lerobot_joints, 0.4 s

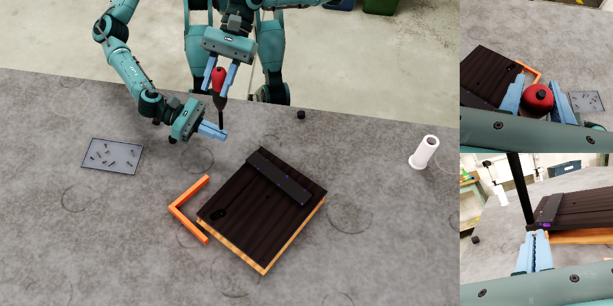R joints 47 35 -48 74 -52 36 -76, 632 -102 842, 49 86 -12, 87 -50 0, 2. L joints 96 -1 -69 61 -124 64 34, 655 -117 1054, 70 -40 -59, -49 -87 0, 34. Torso joints 260. Base. Camera 1319 -153 1830, -54 6 -84, 10 100 0
{"right_j1.pos": 47.1, "right_j2.pos": 35.1, "right_j3.pos": -47.7, "right_j4.pos": 74.3, "right_j5.pos": -52.3, "right_j6.pos": 35.9, "right_j7.pos": -75.7, "right_grip.pos": 2, "left_j1.pos": 95.7, "left_j2.pos": -1.2, "left_j3.pos": -69.3, "left_j4.pos": 60.8, "left_j5.pos": -124.3, "left_j6.pos": 64.2, "left_j7.pos": 33.6, "left_grip.pos": 31, "t1.pos": 259.9, "forward.pos": 0.0, "left.pos": 0.0, "turn_left.pos": 0.0}

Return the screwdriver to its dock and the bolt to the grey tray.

{"right_j1.pos": 46.6, "right_j2.pos": 36.0, "right_j3.pos": -47.5, "right_j4.pos": 75.4, "right_j5.pos": -52.1, "right_j6.pos": 35.9, "right_j7.pos": -75.5, "right_grip.pos": 0, "left_j1.pos": 96.1, "left_j2.pos": -1.4, "left_j3.pos": -69.1, "left_j4.pos": 60.5, "left_j5.pos": -124.0, "left_j6.pos": 64.5, "left_j7.pos": 33.5, "left_grip.pos": 10, "t1.pos": 260.1, "forward.pos": 0.1, "left.pos": 0.0, "turn_left.pos": 0.0}
